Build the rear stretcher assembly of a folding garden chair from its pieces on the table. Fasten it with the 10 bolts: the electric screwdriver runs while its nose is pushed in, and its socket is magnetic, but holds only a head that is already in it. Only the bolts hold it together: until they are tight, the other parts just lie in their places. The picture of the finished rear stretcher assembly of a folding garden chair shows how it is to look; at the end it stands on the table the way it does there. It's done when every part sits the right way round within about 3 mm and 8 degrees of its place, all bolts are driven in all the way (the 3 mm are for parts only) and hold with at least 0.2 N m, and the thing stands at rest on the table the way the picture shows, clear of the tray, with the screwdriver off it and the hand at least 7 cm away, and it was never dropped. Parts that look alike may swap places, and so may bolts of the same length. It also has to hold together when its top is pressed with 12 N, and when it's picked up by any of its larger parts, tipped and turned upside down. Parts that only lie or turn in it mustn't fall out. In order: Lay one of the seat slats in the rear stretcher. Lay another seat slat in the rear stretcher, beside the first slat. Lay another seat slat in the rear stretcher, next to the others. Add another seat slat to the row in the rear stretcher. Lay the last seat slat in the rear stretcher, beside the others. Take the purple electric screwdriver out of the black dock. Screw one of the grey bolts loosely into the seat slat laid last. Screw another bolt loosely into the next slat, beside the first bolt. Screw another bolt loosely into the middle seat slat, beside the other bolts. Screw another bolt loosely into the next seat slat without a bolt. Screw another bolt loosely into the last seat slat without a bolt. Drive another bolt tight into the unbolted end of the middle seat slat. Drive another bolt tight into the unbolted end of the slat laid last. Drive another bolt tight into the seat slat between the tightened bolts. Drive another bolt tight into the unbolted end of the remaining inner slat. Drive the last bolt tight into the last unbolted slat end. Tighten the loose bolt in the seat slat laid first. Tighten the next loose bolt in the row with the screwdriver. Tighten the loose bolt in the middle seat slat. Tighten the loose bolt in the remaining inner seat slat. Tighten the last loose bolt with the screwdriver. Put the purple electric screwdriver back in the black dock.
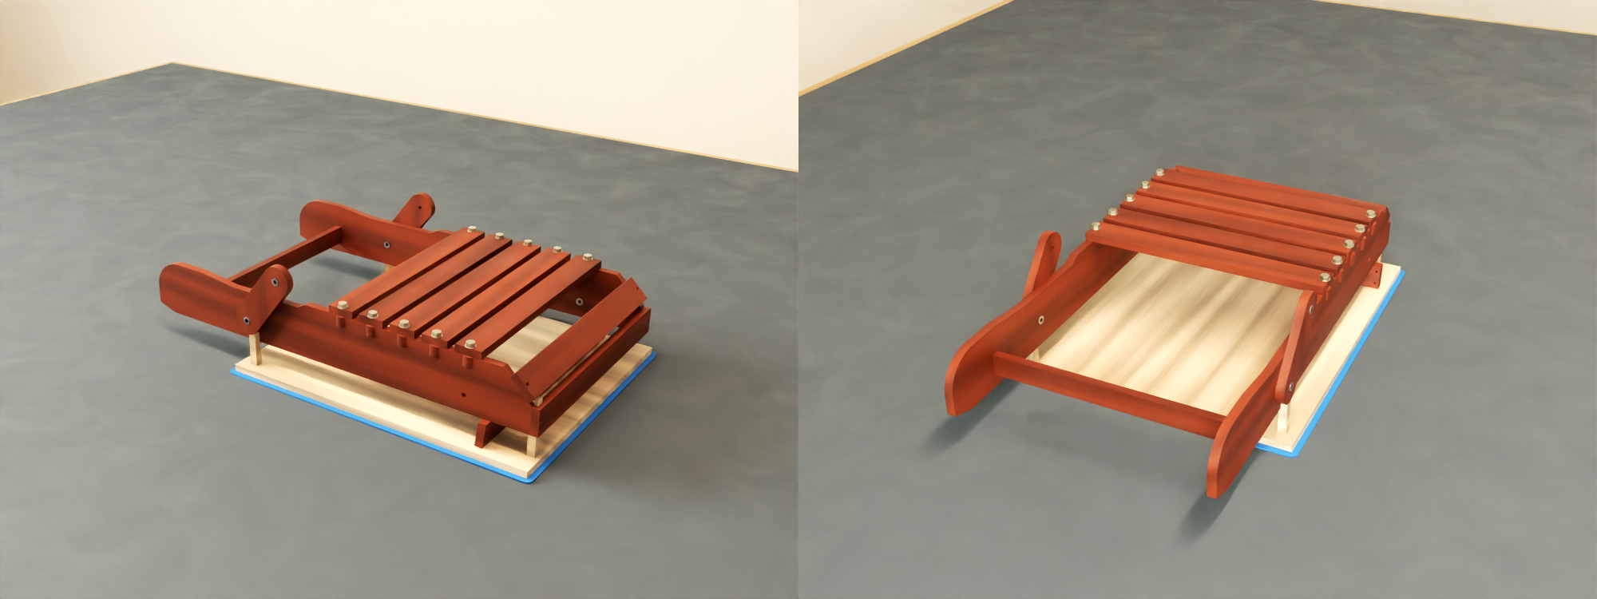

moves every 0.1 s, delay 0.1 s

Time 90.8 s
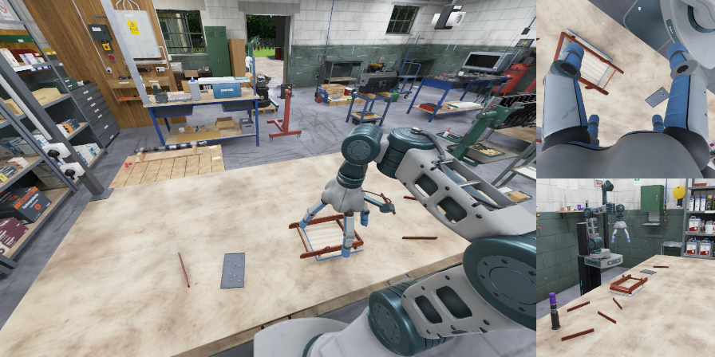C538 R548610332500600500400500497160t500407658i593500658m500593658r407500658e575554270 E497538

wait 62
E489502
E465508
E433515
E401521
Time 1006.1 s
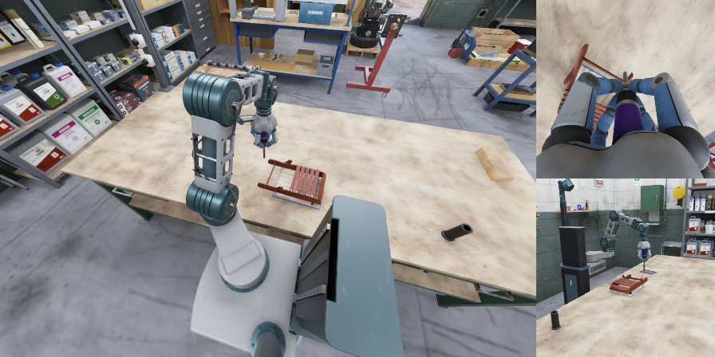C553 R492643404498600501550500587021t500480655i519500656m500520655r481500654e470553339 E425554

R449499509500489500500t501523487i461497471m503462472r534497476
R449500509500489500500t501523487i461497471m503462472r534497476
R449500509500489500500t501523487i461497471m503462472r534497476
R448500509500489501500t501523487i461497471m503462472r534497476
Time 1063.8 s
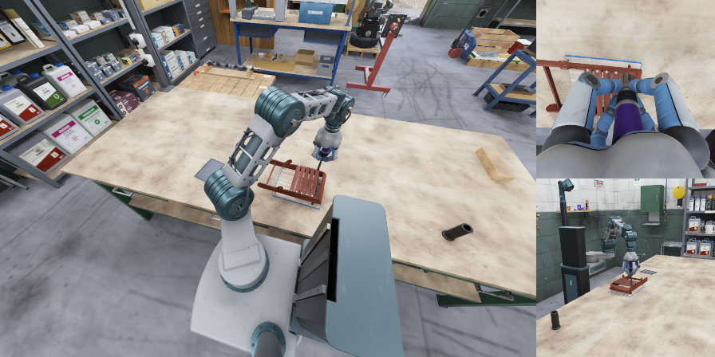C553 R562651389502600501552500414021t500480655i519500656m500520655r481500654e506566346 E425554

Rm501462473
Rm501462472
Rm501462472
R500504500m501462472
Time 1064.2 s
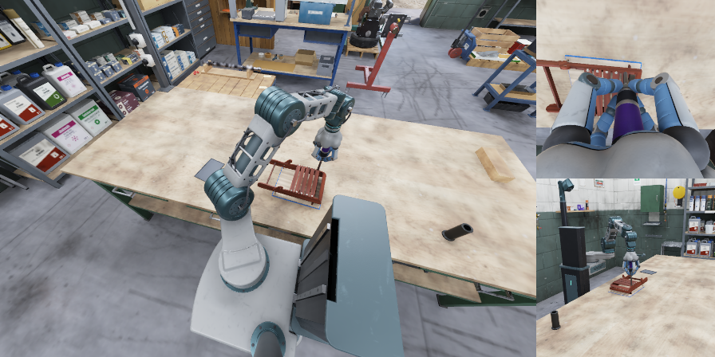C553 R562652389502600501552500414021t500480655i519500656m500520655r481500654e506566346 E425554

Rm501462473
Rm501462473
R500503500m501462472
Rm501462472
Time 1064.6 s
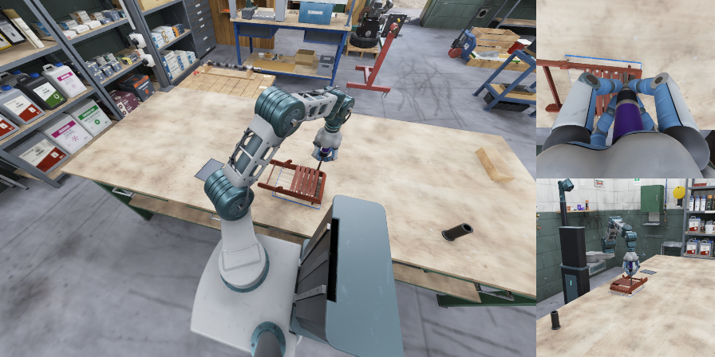C553 R562652389502600501552500415021t500480655i519500656m500520655r481500654e506566346 E425554

Rm501462472
Rm501462472
Rm501462472
Rm501462472
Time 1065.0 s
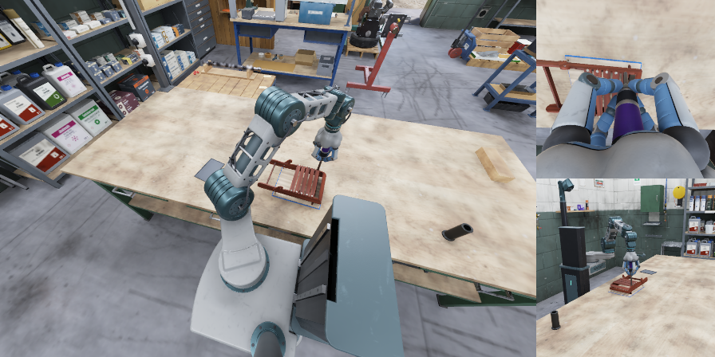C553 R562652389502600501552500414021t500480655i519500656m500520655r481500654e506566346 E425554

Rm501462472
Rm501462472
Rm501462472
Rm501462472
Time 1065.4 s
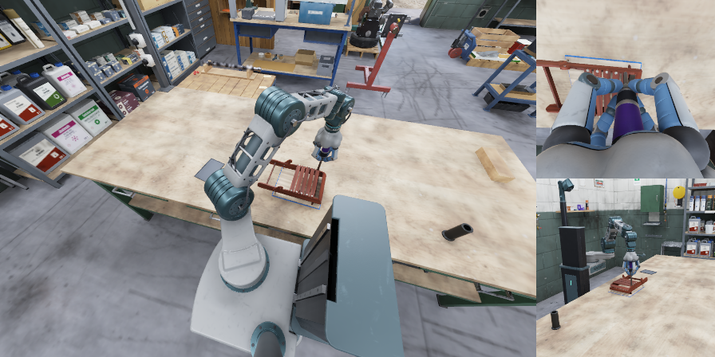C553 R562652389502600501552500414021t500480655i519500656m500520655r481500654e506566346 E425554

Rm501462473
Rm501462473
Rm501462472
Rm501462472
Rm501462472
Rm501462472
Rm501462472
Rm501462472
Rm501462473
Rm501462473
Rm501462472
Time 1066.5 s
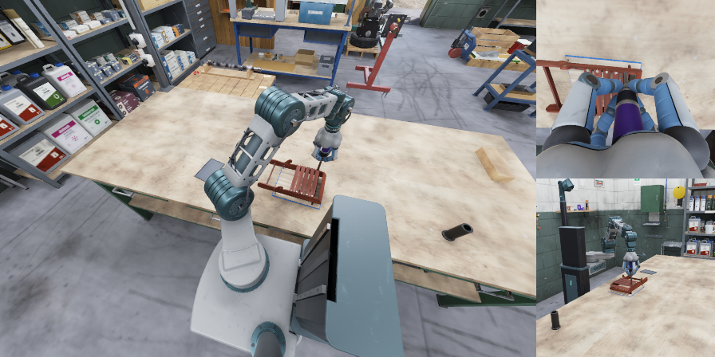C553 R562652389502600501552500414021t500480655i519500656m500520655r481500654e506566346 E425554

Rm501462472
Rm501462472
Rm501462472
Rm501462472
Rm501462473
Rm501462473
Rm501462472
Rm501462472
Rm501462472
Rm501462472
Rm501462472
Rm501462473
Rm501462473
Rm501462472
Rm501462472
Rm501462472
Rm501462472
Rm501462472
Rm501462473
Rm501462473
Rm501462472
Rm501462472
Rm501462472
Rm501462472
Rm501462472
Rm501462473
Rm501462473
Rm501462472
Rm501462472
Rm501462472
Rm501462472
Rm501462473
Rm501462473
Rm501462472
Rm501462472
Rm501462472
Rm501462472
R499501500m501462473
R499498500m501462473
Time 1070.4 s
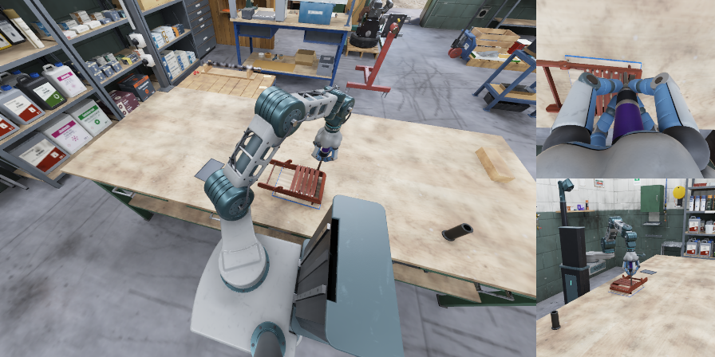C553 R562652389502600501552500414021t500480655i519500656m500520655r481500654e506566346 E425554

R499497500m501462472
R500497500m501462472
R500495500m501462472
R500493500m501462473
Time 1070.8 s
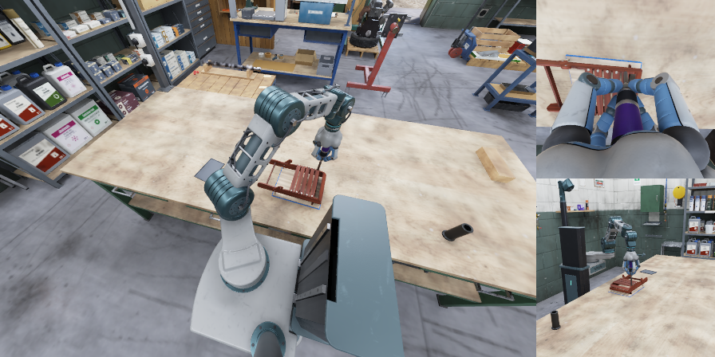C553 R562651389502600501552500414021t500480655i519500656m500520655r481500654e505565346 E425554

R500490498m501462473
R500490496m501462472
R497492491500501500500m501462472
R494495486500502500500m501462472
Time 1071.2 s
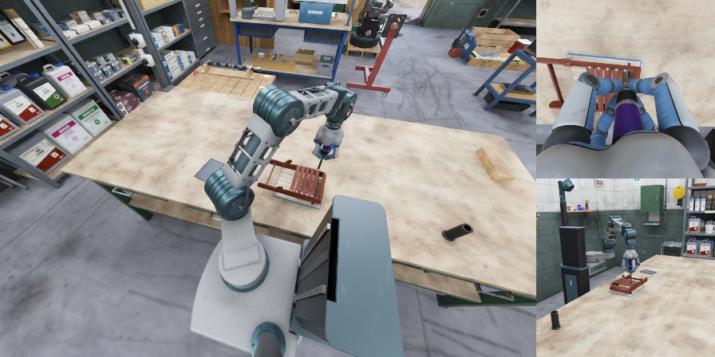C553 R561647388502600501552500414021t500480655i519500656m500520655r481500654e505564345 E425554

R492497479500505500500m501462473
R491499473499508500500m501462473
R488499467499510500500m501462472
R485498462500511500500m501462472
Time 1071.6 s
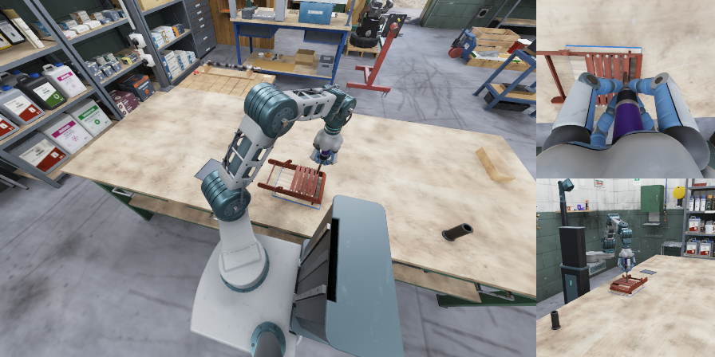C553 R558647378502600501544500410021t500480655i519500656m500520655r481500654e500561340 E425554

R484497460500511500500m501462472
R483498460499512500500m501462473
R485499464499511500500m501462473
R487500468499509500500m501462472
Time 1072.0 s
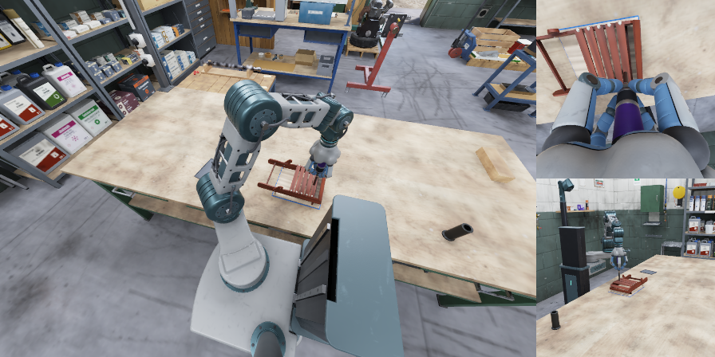C553 R551646362503600501528500404021t500480655i519500656m500520655r481500654e491555331 E425554

R490499474499506501500m501462472
R492499480500504501500m501462472
R495501487m501462472
R497504492m501462472
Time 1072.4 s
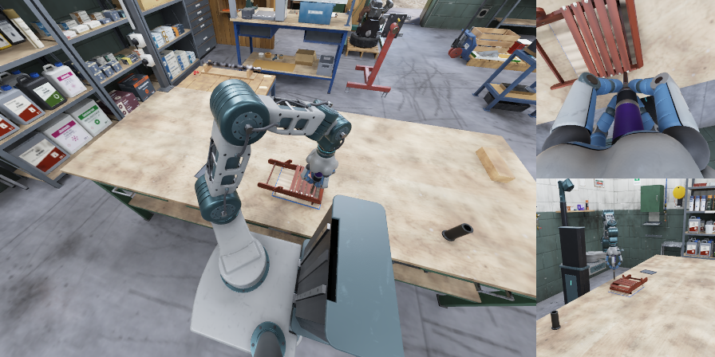C553 R546646351502600501520500402021t500480655i519500656m500520655r481500654e484552325 E425554

R498503497499500500500m501462472
Rm501462473
Rm501462473
Rm501462472
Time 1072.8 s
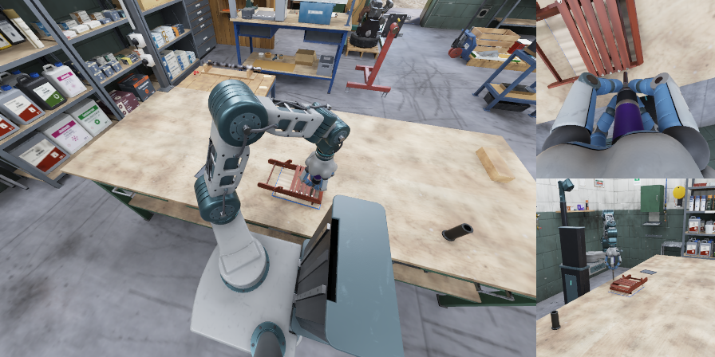C553 R546648350502600500520499402021t500480655i519500656m500520655r481500654e484552325 E425554

Rm501462472
Rm501462472
Rm501462472
Rm501462473
Rm501462473
Rm501462472
Rm501462472
Rm501462472
Rm501462473
Rm501462473
Rm501462472
Rm501462472
Rm501462472
Rm501462473
Rm501462473
Rm501462472
Rm501462472
Rm501462472
Rm501462473
Rm501462473
Rm501462473
Rm501462472
Rm501462472
Rm501462472
Rm501462473
R503501501m501462473
R507503503m501462473
R508504503m501462472
R504503501m501462472
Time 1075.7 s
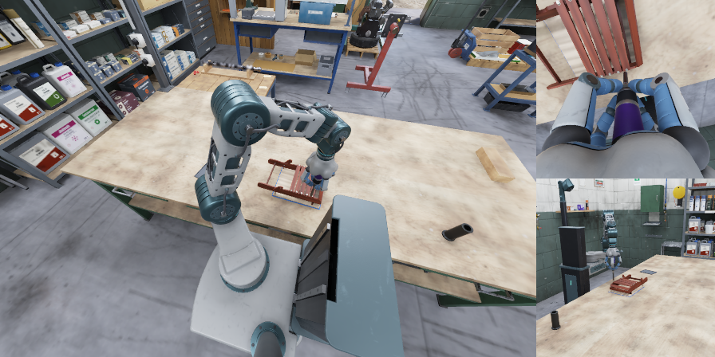C553 R547648351502600500520499402021t500480655i519500656m500520655r481500654e485553325 E425554

R501501500m501462473
Rm501462473
Rm501462473
Rm501462472
Rm501462472
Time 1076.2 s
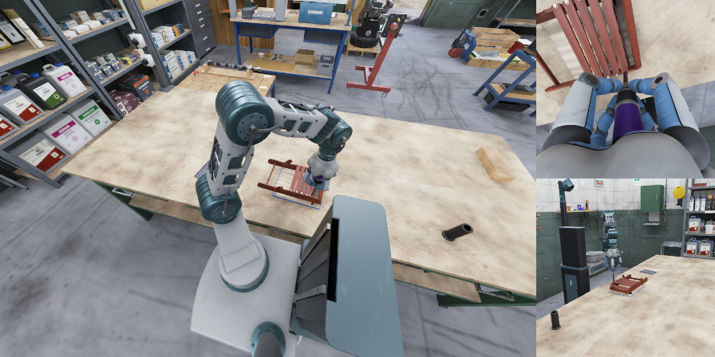C553 R548649351502600500520499402021t500480655i519500656m500520655r481500654e487553326 E425554

Rm501462473
Rm501462473
Rm501462473
R499500499m501462472
Rm501462472
Rm501462473
Rm501462473
Rm501462473
Rm501462473
Rm501462472
Rm501462472
Rm501462473
Rm501462473
R499501500m501462473
R499505500m501462473
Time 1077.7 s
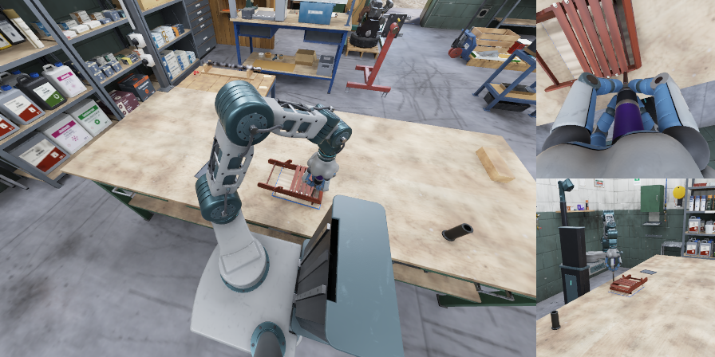C553 R548650351502600500520499402021t500480655i519500656m500520655r481500654e487553326 E425554

R500505500m501462473
Rm501462473
R500504500m501462472
R500505499m501462472
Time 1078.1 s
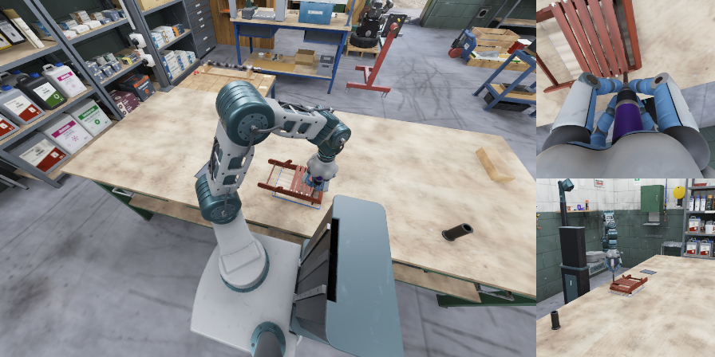C553 R548651351503600500520499402021t500480655i519500656m500520655r481500654e487553326 E425554

R500505499
Rm501462473
R500504500m501462473
Rm501462473
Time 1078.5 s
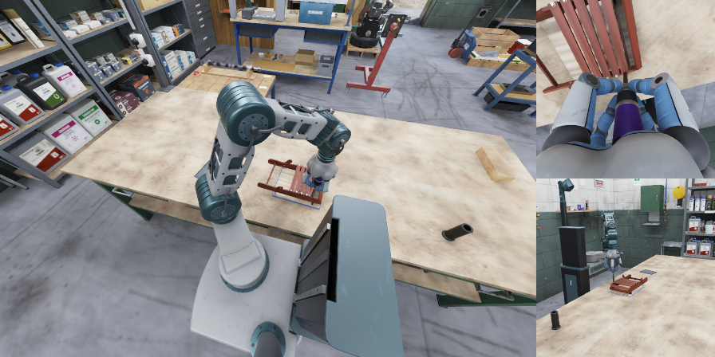C553 R548651351503600500520500402021t500480655i519500656m500520655r481500654e487553326 E425554

hold
hold
hold
hold
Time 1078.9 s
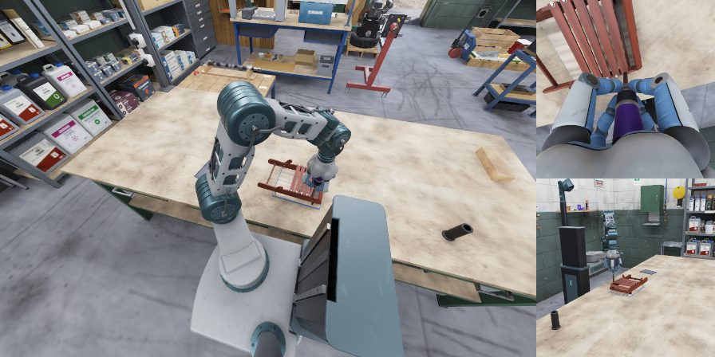C553 R548652351503600500520500402021t500480655i519500656m500520655r481500654e488553326 E425554

hold
hold
hold
R500504499
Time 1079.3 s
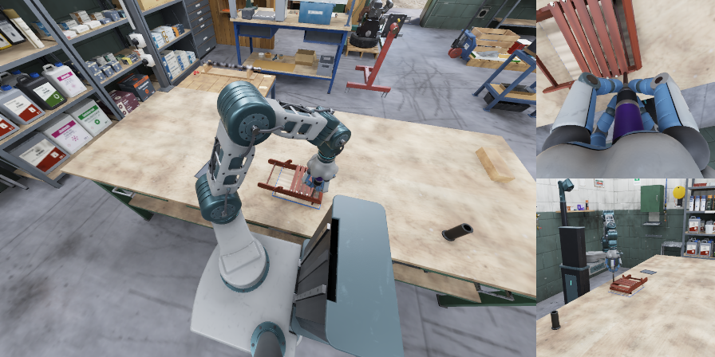C553 R548652351503600500520500402021t500480655i519500656m500520655r481500654e488553326 E425554

hold
hold
hold
hold
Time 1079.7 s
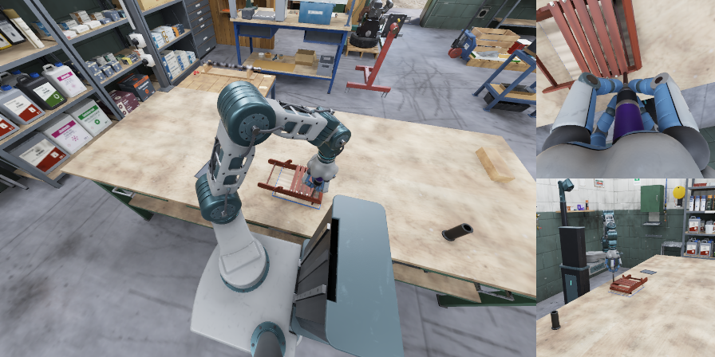C553 R548652351503600500520500402021t500480655i519500656m500520655r481500654e488553326 E425554

hold
hold
hold
hold
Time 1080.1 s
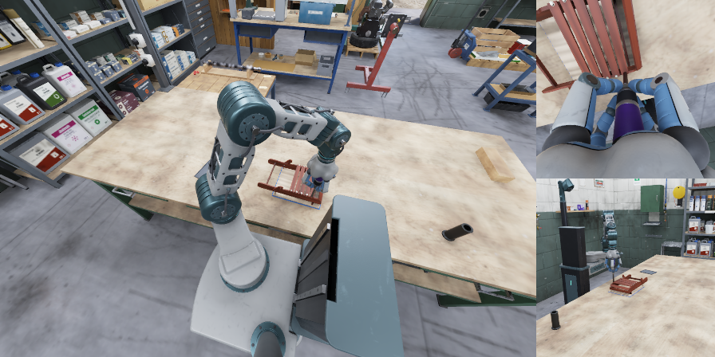C553 R548652351503600500520500402021t500480655i519500656m500520655r481500654e488553326 E425554

hold
hold
hold
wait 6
R499501500
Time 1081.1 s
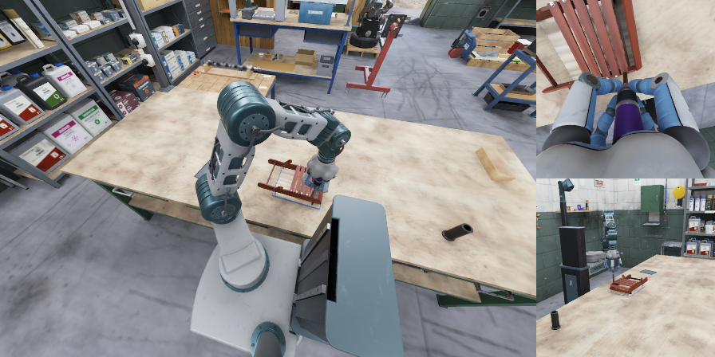C553 R548652351503600500520500402021t500480655i519500656m500520655r481500654e488553326 E425554

R499498500
R499497500
R499497500
R500495500m501462472
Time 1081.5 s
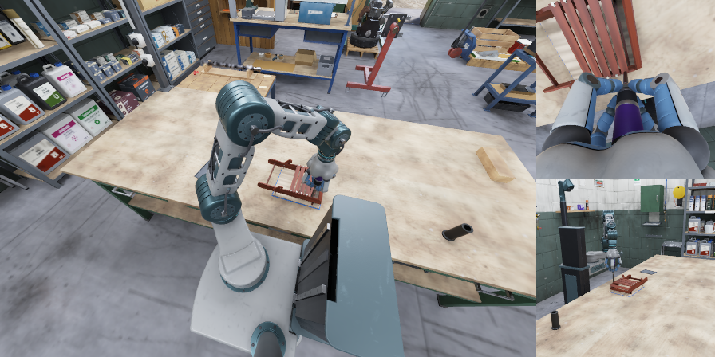C553 R548651351502600500520500402021t500480655i519500656m500520656r481500654e487553326 E425554

R500493500m501462472
R499493500m501462472
R497494501m501462472
R494495502m501462472
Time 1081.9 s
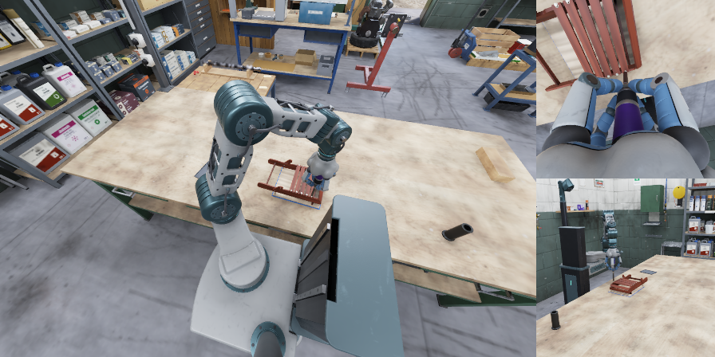C553 R548649351502600500520499402021t500480655i519500656m500520655r481500654e486553326 E425554

R492498503m501462472
R490500503m501462472
R490500503m501462472
R492501502m501462472
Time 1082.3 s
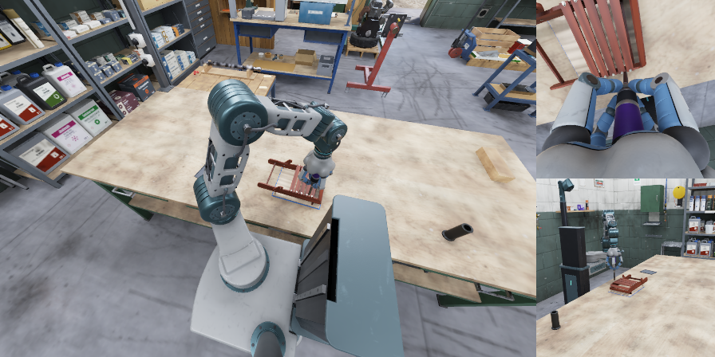C553 R544648352502600500520499402021t500480655i519500656m500520655r481500654e484552325 E425554

R496502501m501462472
R498502500m501462472
R499502500m501462472
Rm501462472
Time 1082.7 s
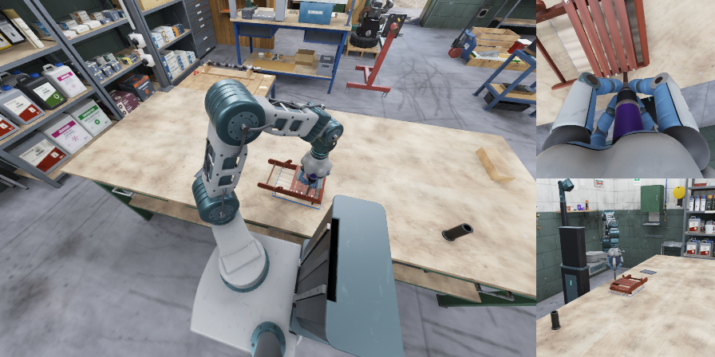C553 R542649353502600500519499402021t500480655i519500656m500520655r481500654e482552325 E425554

Rm501462472
Rm501462472
Rm501462472
Rm501462472
Ri462501471m501462472
Ri462501471m501462472
Ri462501471m501462472
Ri462501471m501462472
R500499501i462501471m501462472
Ri462501471m501462472
Ri462501471m501462472
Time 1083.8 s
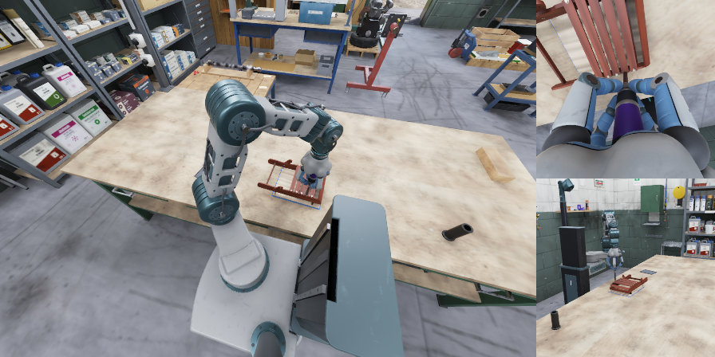C553 R542650353502600500520499402021t500480655i519500656m500520655r481500654e483552325 E425554

Ri462501471m501462472
Ri462501471m501462472
Ri462501471m501462472
Ri462501471m501462472
Ri462501471m501462472
Ri462501471m501462472
R500502500i462501471m501462472
R500505500i462501471m501462472
R500504500i462501471
R500504500i462501471
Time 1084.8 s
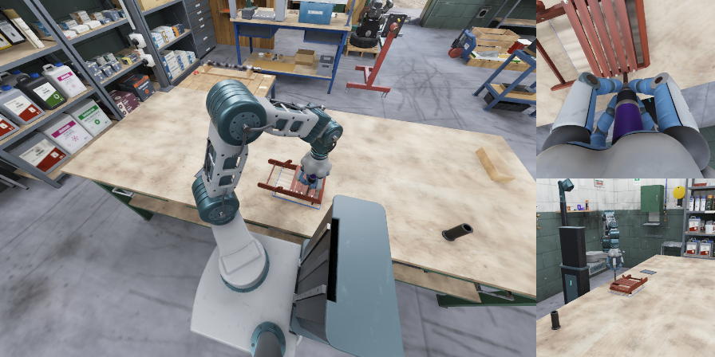C553 R543650353503600500520499402021t500480655i519500656m500520655r481500654e483552326 E425554

R500504500i462501471
R500505500i462501471
R499505500i462501471
Ri462501471
